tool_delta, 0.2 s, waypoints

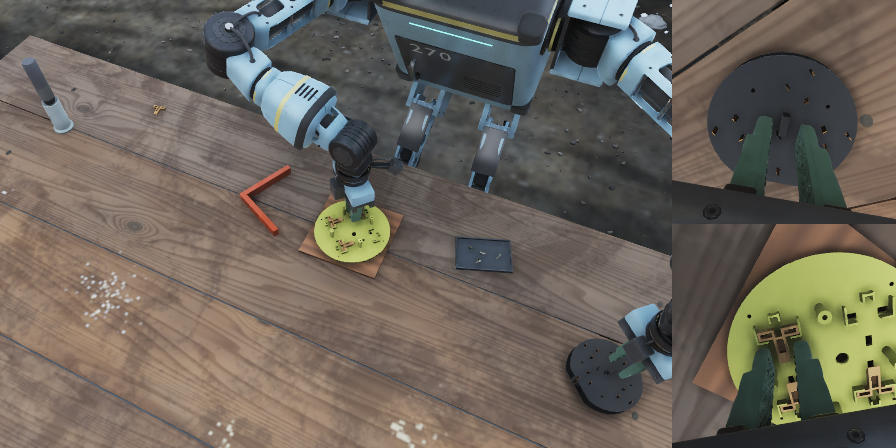R 10 1036 768, 0 100 0, 36 0 -93, 17. L 469 1006 409, -17 98 5, 34 10 -93, 20. Base. Camera 1068, -2 82 58, 100 3 0

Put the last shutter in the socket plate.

R499497483500500501505 L500500500 B500500500
